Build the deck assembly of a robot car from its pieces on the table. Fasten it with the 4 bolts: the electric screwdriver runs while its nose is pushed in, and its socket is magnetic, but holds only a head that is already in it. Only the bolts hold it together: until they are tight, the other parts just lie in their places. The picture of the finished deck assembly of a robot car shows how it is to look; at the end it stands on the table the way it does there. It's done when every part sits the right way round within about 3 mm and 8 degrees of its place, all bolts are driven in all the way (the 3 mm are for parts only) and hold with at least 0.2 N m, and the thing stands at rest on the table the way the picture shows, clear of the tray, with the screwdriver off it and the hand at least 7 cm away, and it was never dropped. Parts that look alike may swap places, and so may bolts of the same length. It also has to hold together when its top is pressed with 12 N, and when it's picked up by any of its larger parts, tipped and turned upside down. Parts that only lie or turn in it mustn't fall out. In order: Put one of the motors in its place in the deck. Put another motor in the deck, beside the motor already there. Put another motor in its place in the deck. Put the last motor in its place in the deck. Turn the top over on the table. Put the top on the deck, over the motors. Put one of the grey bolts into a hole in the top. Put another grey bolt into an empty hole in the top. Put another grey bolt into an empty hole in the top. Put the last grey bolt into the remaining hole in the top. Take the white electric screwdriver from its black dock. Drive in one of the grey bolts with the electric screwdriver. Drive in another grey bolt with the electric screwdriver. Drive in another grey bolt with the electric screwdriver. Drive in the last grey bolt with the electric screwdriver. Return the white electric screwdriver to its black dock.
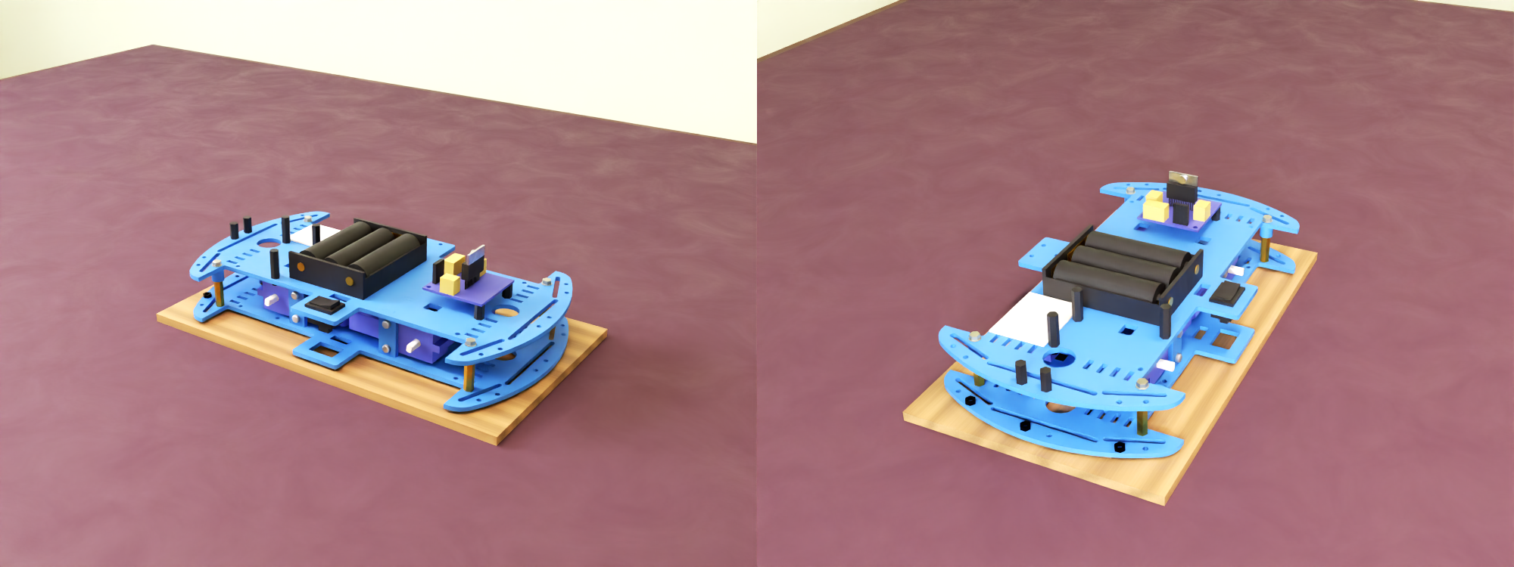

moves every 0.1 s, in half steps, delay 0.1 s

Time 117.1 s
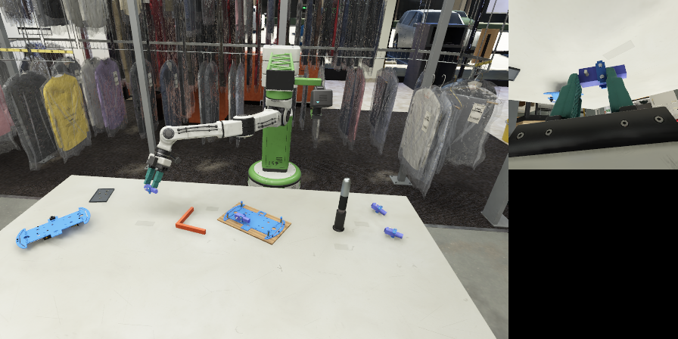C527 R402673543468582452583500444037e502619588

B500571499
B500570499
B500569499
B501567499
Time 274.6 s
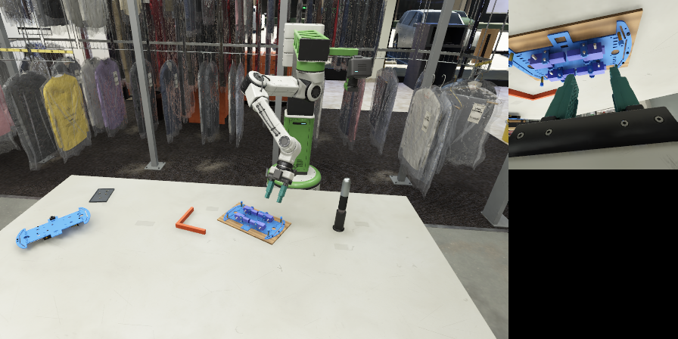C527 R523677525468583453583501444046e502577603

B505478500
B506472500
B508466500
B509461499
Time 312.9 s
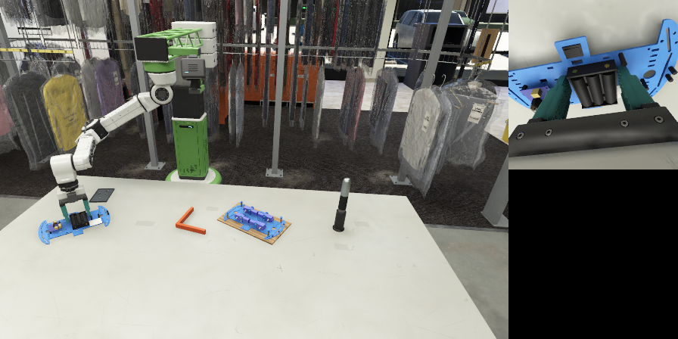C527 R325696516508599487584500554066e315636610

hold
hold
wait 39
R499496502
R499492502
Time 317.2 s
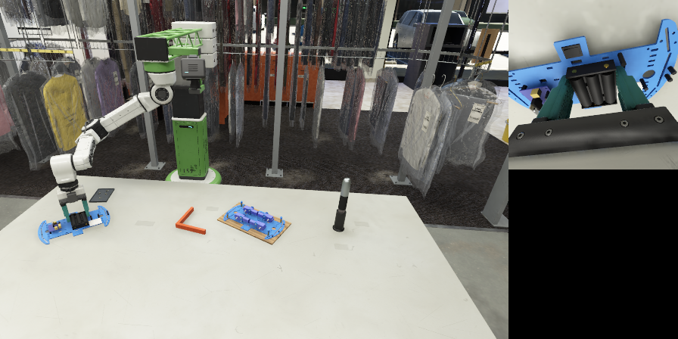C527 R325696517508599488584500554060e315636610

R500480500
R500470500
R502460499
R507450498
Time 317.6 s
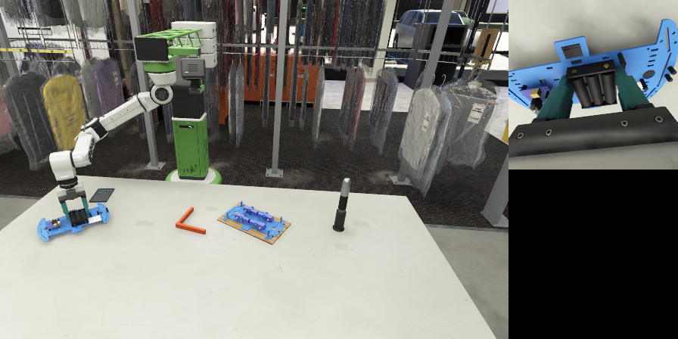C527 R325691517508599487584500554060e314634610

R516438495500502500500e488470490
R528430492502506501500
R537424488502508501500
R546424485502508501500
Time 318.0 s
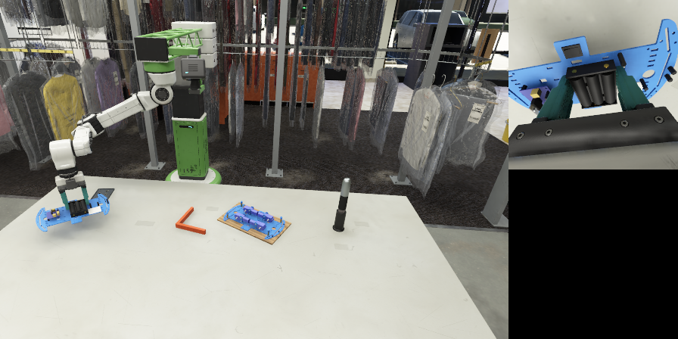C527 R331677515507599488586500551060e312628606

R555422483504510501500e500462458
R565422480504512501500
R571424480504514501500
R575430479504514501500e515460444
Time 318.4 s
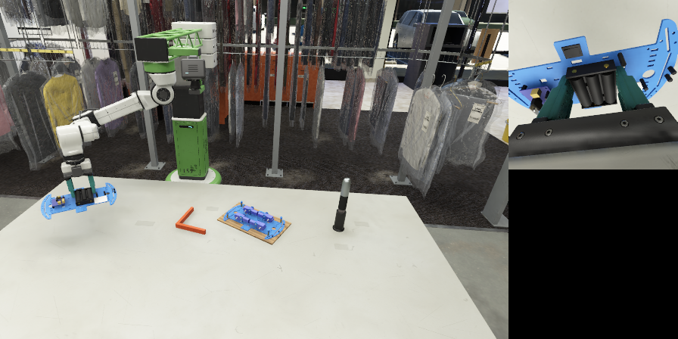C527 R344660511505599490590500543060e313620596

R578436478504516501500e515442444
R579440480504516501500e515432444
R585444482501516502500e521438444
R591448484501516502500e528430444
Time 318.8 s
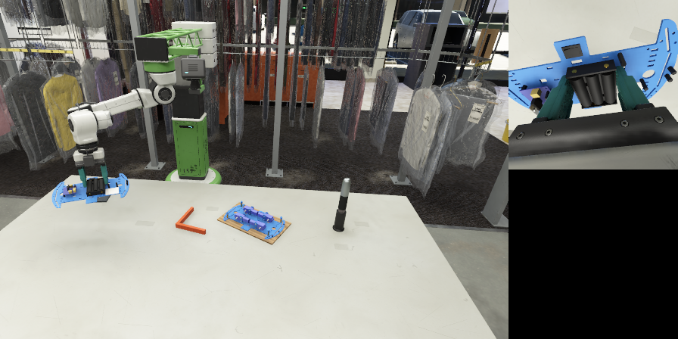C527 R361648507502600492595500532060e317608584

R593450484501516502500e535432442
R595458485501516502500
R598464486501518502500
R600464487501518502500e556464440
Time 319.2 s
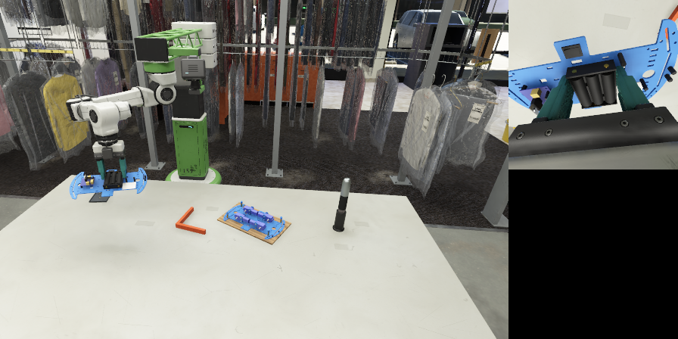C527 R382639504499600493598502520060e326597571

R602472489499518504500e558442447
R605478492499518504500e561444450
R606482497499518504500
R604488494497518503500
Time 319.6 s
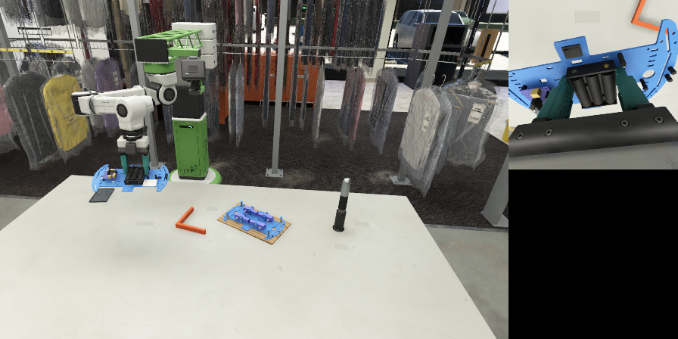C527 R404634502495600494600505506060e341587559

R604496496497516503500e575488454
R605496499497516503500
R603498504495518503500
R602502508496518501500e581494468
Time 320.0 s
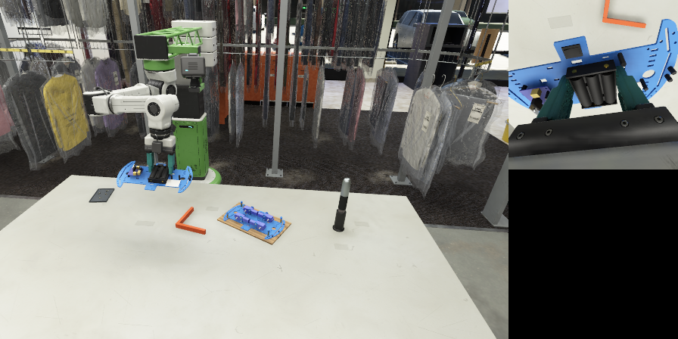C527 R427634502492599492599508493060e358585550

R602502508496518501500
R604506509495518503500
R601512510493516502500e589500477
R601520512494516500500
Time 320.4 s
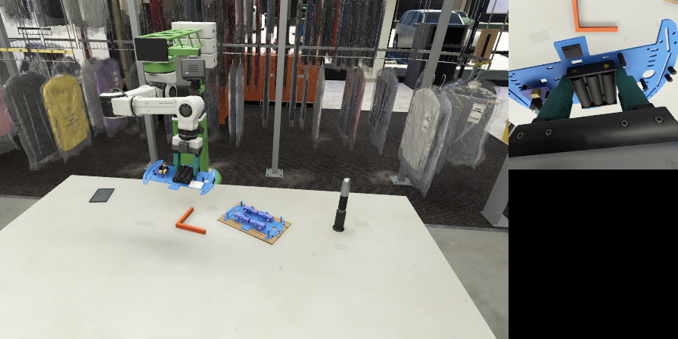C527 R449635504489599490597509479060e377585545

R600526514494516500500
R601534518494516500500e592514493
R599536520494516500500
R594538520492516500500
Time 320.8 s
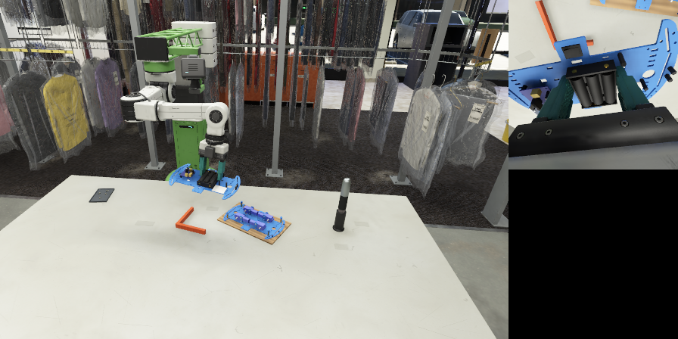C527 R470643508487598487594508467060e396588543

R590542521492516500500
R585550524492514500500e581524510
R582554525492514498500
R582556525492514498500
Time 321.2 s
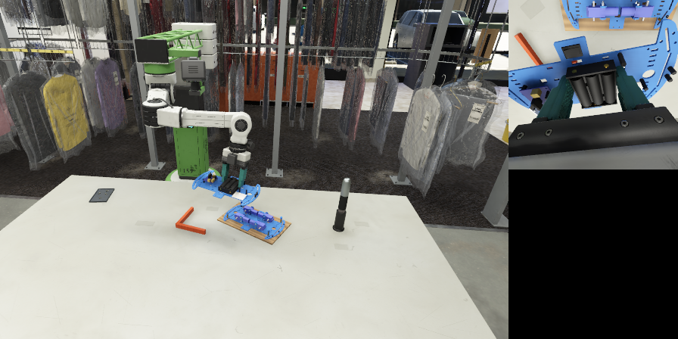C527 R489654513486598484590505456060e414594545

R578558524494512498500e579532522
R572566526494512498500
R560566523492510498500
R550570521494508498500
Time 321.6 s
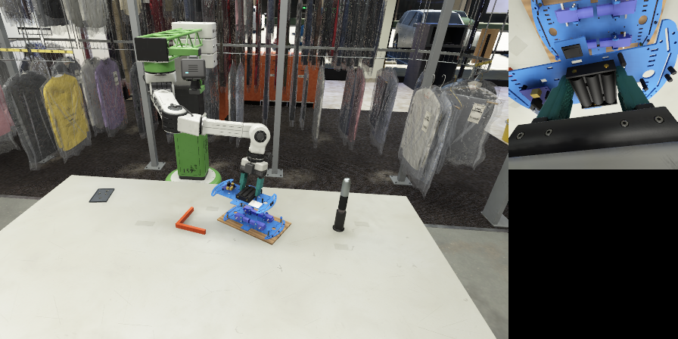C527 R504667518485597481585502448060e430602551

R539560516496506499500
R528552511496506499500
R519542506
R509532505
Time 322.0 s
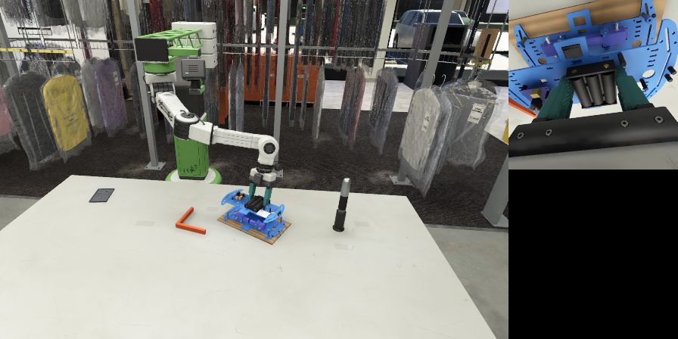C527 R511679521485597479583501444060e437610555

R504522501
R502514501
R502508501
hold
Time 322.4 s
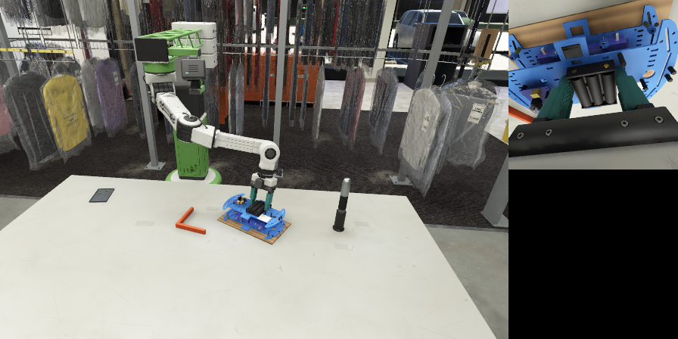C527 R512683521485597479583500444060e438612556

hold
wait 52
R500502500
R503510503
R507516504498500499500
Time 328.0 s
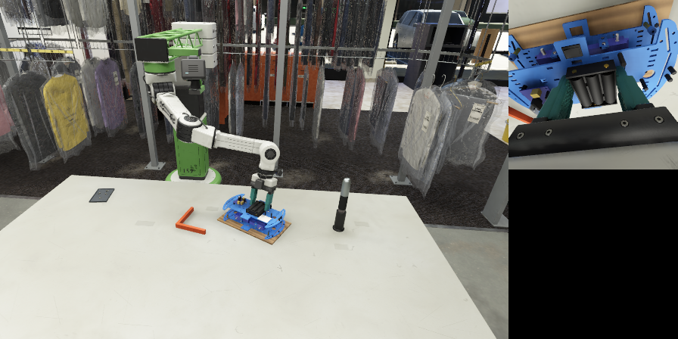C527 R512684521486597479583500444060e439613557

R505518504
R502516501
R500512500
R500508500
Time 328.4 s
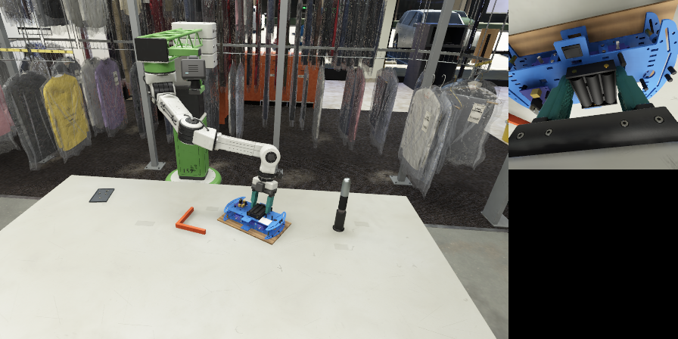C527 R513688521486597478583500444060e440615558

R499506502
R499504502
R500504500
R498504499
R497504497
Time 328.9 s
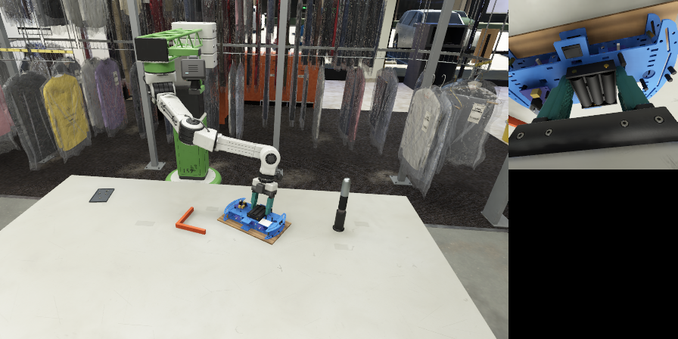C527 R513688521486597479583500444060e440615558

R495504496
R494504494
hold
R495504496
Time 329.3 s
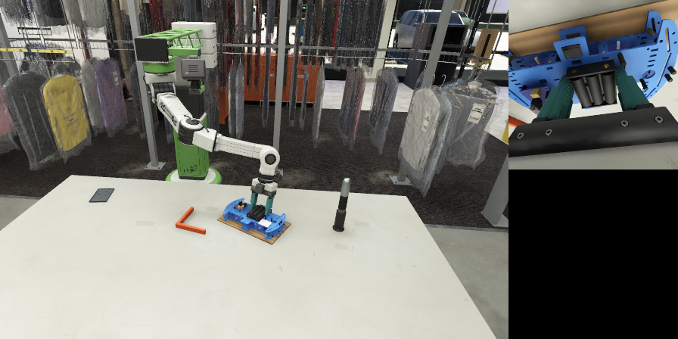C527 R512688520486597479583500444060e439615558

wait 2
R500504500
R501504502
R503504505
R503504505
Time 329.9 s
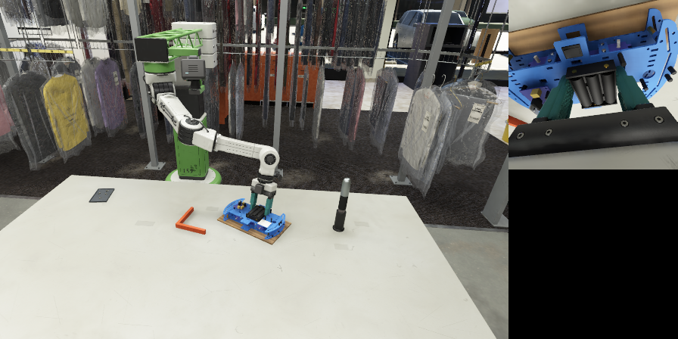C527 R512688520486597478583500444060e439615558

R504504507
hold
hold
R499504502
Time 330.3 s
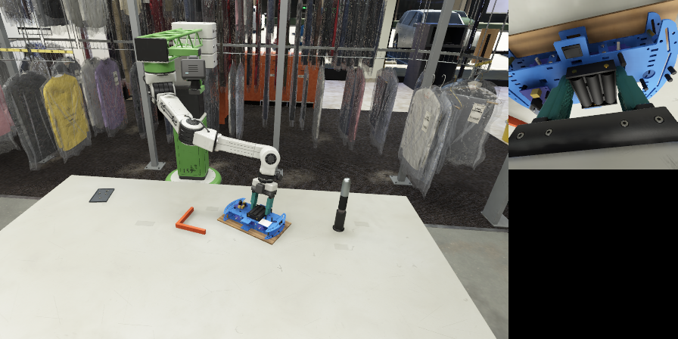C527 R512688521486597479583500444060e440616558

R498504499
R496504499
R495504496
R495504494
R495504494
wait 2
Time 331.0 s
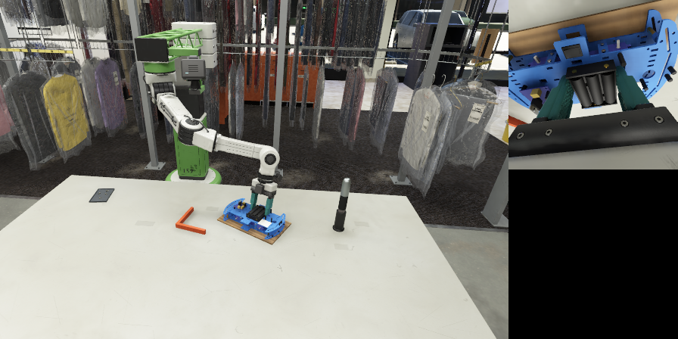C527 R512688520486597479583500444060e439616558

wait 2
R499504502
R501504502
hold
R501504504
hold
R501504502
hold
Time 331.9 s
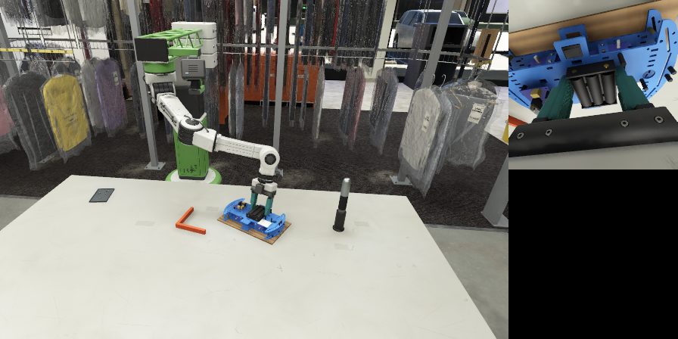C527 R512688520486597478583500444060e440616558

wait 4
R501504502
R502504507e503496503
R504504507
hold
R500506500
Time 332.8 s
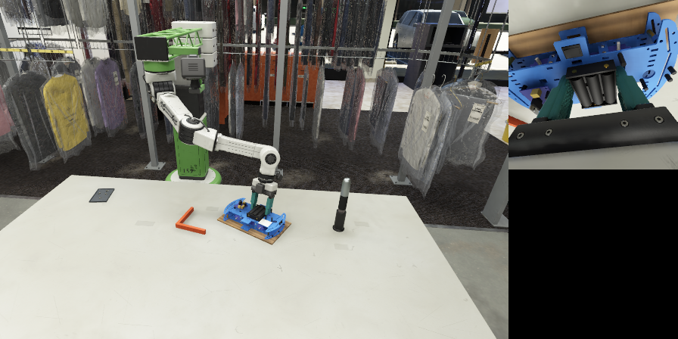C527 R512688521486597478583500444060e440615559

R496506499
R495504496
R495504494
R495504494
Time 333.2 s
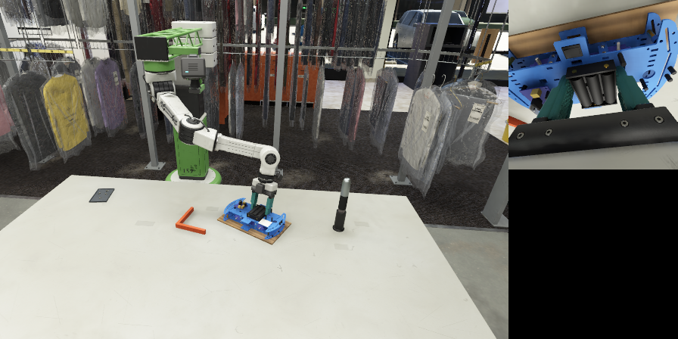C527 R512688521486597479583500444060e440615558

R495504496
hold
R498504499
hold
